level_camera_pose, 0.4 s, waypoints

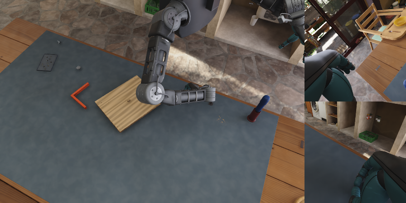R 192 1160 795, -44 90 2, 3 0 100, 0, tips 18 39 106, 19 55 107, 7 44 66, -10 42 59. L 625 756 744, 0 100 0, -70 0 71, 96, tips 15 12 123, 21 -106 124, 4 -106 125, -13 -107 122. Base. Camera 1172, 0 84 54, 100 0 0
R548790449456590502503500600000t500500500i500500500m500500500r500500500 L656689436500600500430500571096t500500500i500500500m500500500r500500500 B500500500

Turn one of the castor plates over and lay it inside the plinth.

R547791449435576502503500600000t500502499i501498499m500500501
